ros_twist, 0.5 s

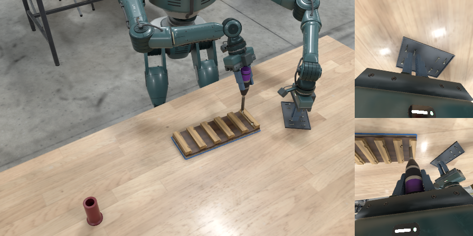R 499 120 165, 42 23 -88, -48 88 0, 36. L 567 313 29, 1 0 -100, -98 21 -1, 10. Base. Camera 1403 -338 949, -70 16 -70, 22 98 1

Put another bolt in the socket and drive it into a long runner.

right_twist: {linear: {x: -0.003, y: -0.002, z: -0.005}, angular: {x: 0.00, y: 0.00, z: 0.00}}
right_gripper: {position: 0.000}
left_twist: {linear: {x: -0.002, y: 0.000, z: -0.025}, angular: {x: 0.00, y: 0.00, z: 0.00}}
left_gripper: {position: 0.010}
cmd_vel: {linear: {x: 0.000, y: 0.000}, angular: {z: 0.000}}
